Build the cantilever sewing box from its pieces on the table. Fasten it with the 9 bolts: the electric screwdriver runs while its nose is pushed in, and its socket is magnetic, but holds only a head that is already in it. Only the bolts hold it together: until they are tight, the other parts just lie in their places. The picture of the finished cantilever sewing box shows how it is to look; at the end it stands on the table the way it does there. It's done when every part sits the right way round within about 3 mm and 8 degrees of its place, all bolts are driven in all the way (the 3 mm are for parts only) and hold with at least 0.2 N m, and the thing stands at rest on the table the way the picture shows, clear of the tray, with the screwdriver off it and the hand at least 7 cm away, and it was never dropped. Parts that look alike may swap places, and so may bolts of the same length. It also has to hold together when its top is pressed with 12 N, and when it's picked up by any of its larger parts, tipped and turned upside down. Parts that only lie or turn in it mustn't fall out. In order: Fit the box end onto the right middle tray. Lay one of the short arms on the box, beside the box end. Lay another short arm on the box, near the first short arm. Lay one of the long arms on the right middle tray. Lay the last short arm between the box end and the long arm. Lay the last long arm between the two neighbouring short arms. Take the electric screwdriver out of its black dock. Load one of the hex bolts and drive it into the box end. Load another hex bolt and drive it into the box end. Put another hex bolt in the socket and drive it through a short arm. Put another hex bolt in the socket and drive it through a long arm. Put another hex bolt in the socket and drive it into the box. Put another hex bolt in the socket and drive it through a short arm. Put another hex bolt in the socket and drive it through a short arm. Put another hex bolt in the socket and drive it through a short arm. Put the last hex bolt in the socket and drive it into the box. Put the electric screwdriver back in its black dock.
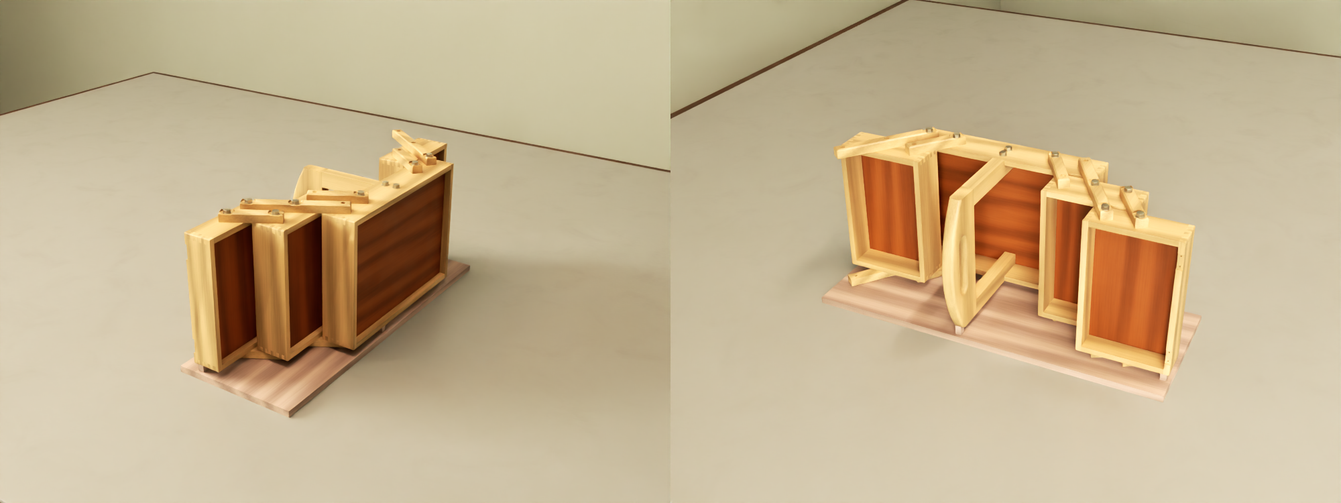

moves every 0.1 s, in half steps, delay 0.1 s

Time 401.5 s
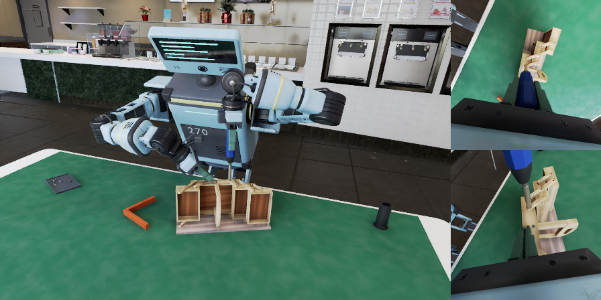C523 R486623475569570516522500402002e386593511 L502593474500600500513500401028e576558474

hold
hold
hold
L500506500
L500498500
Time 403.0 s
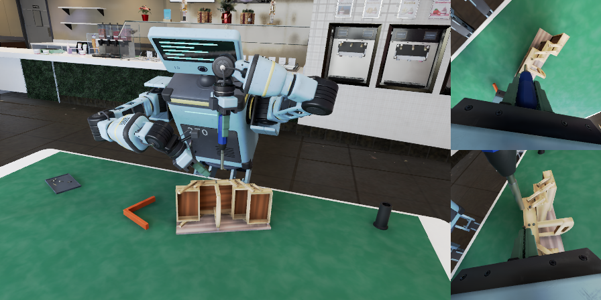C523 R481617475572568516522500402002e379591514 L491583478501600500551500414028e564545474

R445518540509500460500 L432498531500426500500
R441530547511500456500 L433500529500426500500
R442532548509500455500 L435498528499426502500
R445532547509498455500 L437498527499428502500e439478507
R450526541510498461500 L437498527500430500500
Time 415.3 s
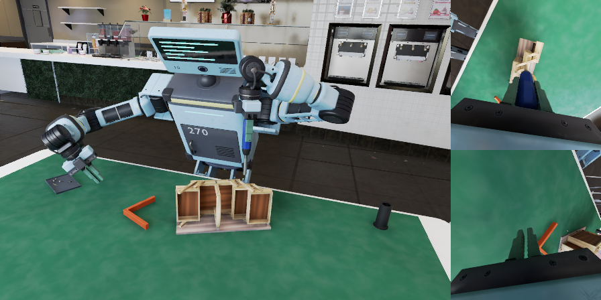C523 R375640497550586512573450546008e343602568 L515583467500600500513500401028e585557479

R401504531470444523500 L500498500
R402504532471444524500
R405508539474442523500e489468551
R411512548477440523500
R417518557480440525500
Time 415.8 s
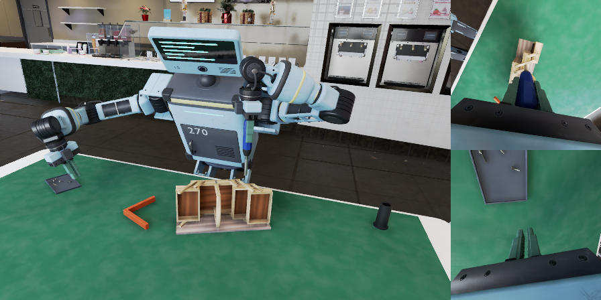C523 R348642506526596507543482588008e340594581 L515583467500600500513500401028e585556479

R425522565483440525500
R431524564486442524500
R438528557488446524500
R457530541493462517500
R478526521497480508500
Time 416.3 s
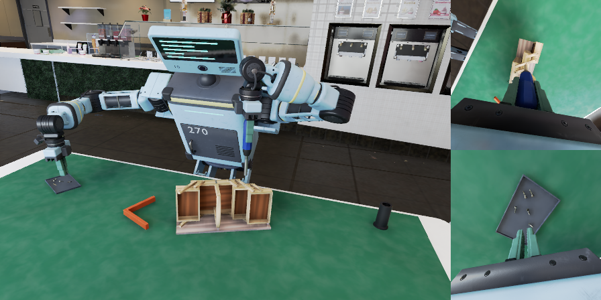C523 R329649523502600500493500600008e340585599 L515583467500600500513500401028e585556479

R492516509
hold
R500500500499500502500
hold
hold
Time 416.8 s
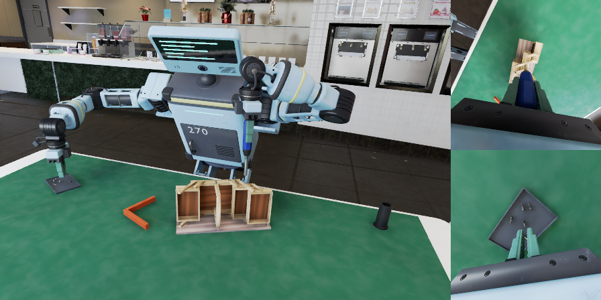C523 R328651524500600500489500599008e340584600 L515583467500600500513500401028e585556479

hold
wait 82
R500494500500500500509
R500476500
R505456496500504500512
R522444486498510499500
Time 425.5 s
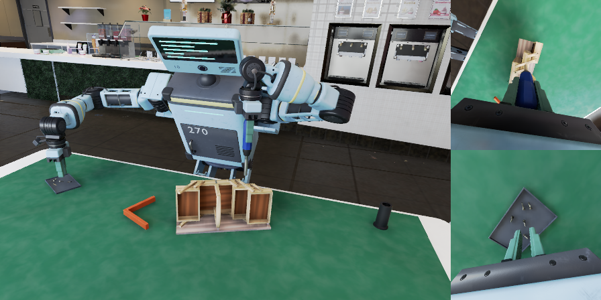C523 R328647524500600500490500600028e340583600 L515583467500600500513500401028e585556479

R545446473497520498500
R570464459492530497500
R586482450491538496500
R592488445489542495500
R593488443489542495500
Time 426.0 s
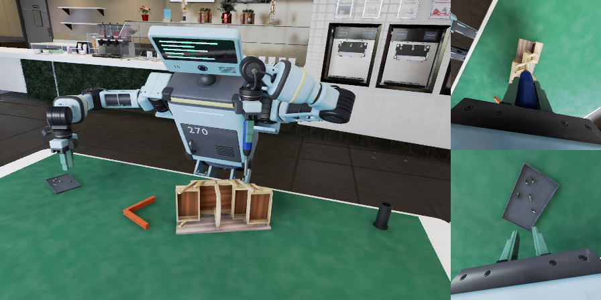C523 R344638514501600493515506599027e339587594 L515583467501600500513500401028e585556479

R590488444489540495500e499528446
R593490448490540493500 Le500498503
R592494455490538493500
R594500463491534492500
R597508470493530493500
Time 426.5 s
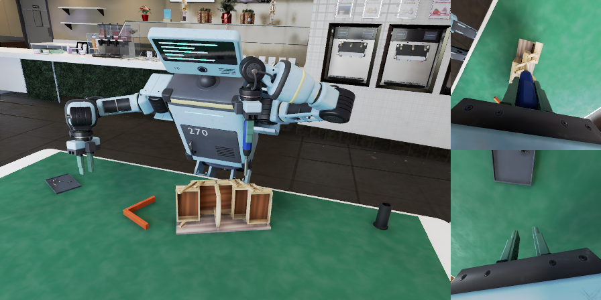C523 R372635499502598482553514584027e340596578 L515583467500600500513500401028e585556479

R598512475493528493500
R598512478493526493500
R598512478493526493500
R598512478493526493500
R598512478494526491500
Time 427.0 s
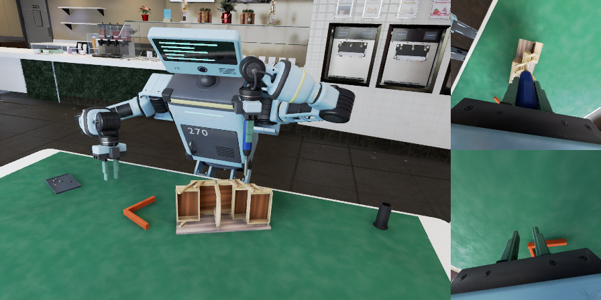C523 R396638493503597476571515569027e346607561 L515583467501600500513500401028e585556479

R598512478494526491500
R599512476494526491500
R599510476494526491500
R599510481494526491500e559522429
R599508491494526491500e553502434
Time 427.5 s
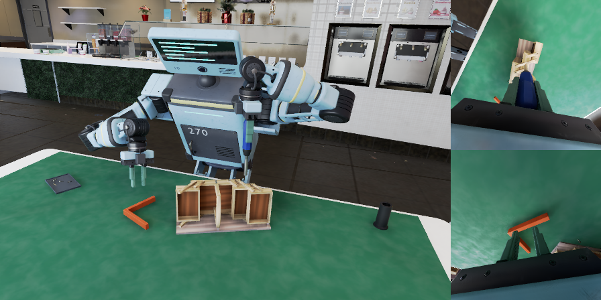C523 R423641487504595470587512549027e361617540 L515583467501600500513500401028e585556480

R599504501494526488500e550490435
R599500513494524488500e552488436
R598498520494524488500e556480434
R597496521494524488500e561466433
R591498520495524489500e565466438
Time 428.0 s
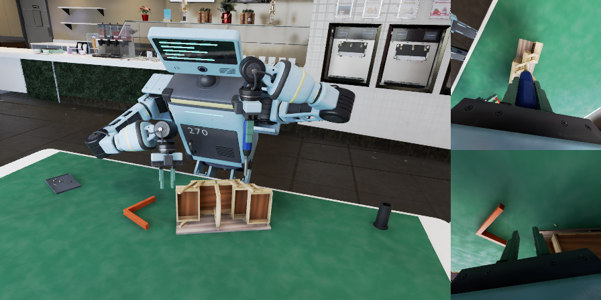C523 R450642490505593463596505526027e376612522 L515583467501600500513500401028e585556480

R575504511497520491500
R556512497497512493500e546488469
R531520483e522480479
R515520471
R510522468501500498500
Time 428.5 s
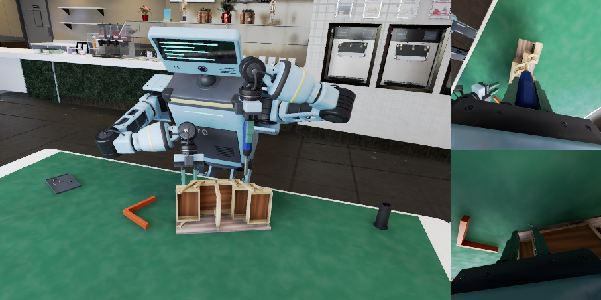C523 R465645489505591460599501514027e387608514 L515584467500600500513500401028e585556480

R510524468
R510524468
R509522472
R508516479
R505508486
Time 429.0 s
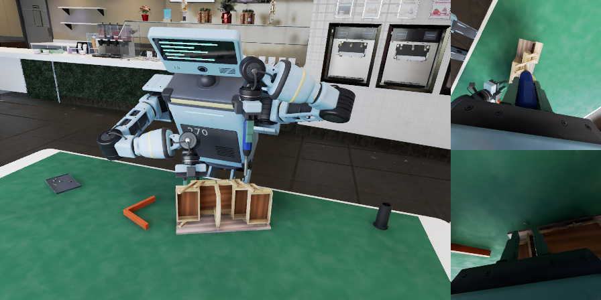C523 R468651480506592460599500514027e390610514 L515583467500600500513500401028e585556480

R502504494
hold
hold
hold
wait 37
R503504500496490499496
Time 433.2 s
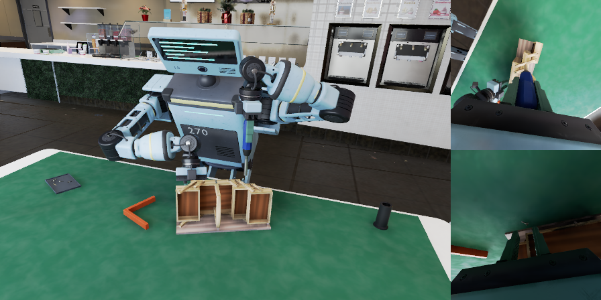C523 R469652480506591460599500514027e390610514 L515583467500600500513500401028e585556480

R508510496488474496500e479496510
R509516494485466497496
R507516493488470496496
R503516495492482497500
R502516497496492499496
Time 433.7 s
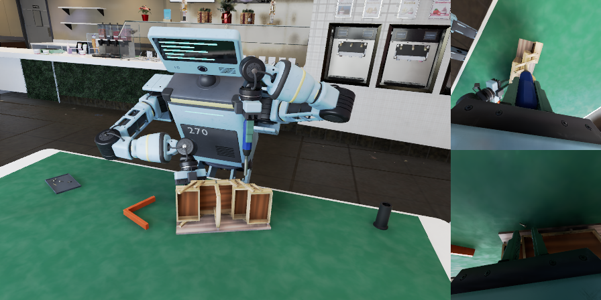C523 R470655478517587454593500536019e385611517 L515583467500600500513500401028e586556480

R501514498498498499496
R501508498
R498506499
R500504500
hold
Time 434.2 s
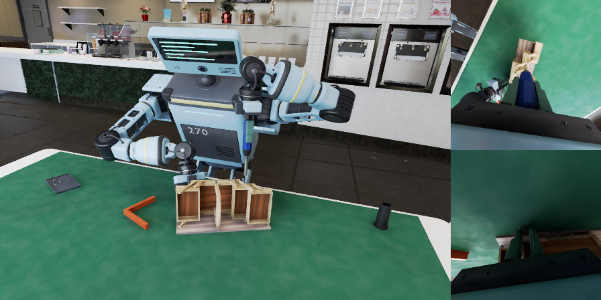C523 R470658478519586453593500537015e384612518 L515583467500600500513500401028e586556480

hold
R500502500502500501496
hold
R500502500500500500496
R498502499500500500497
hold
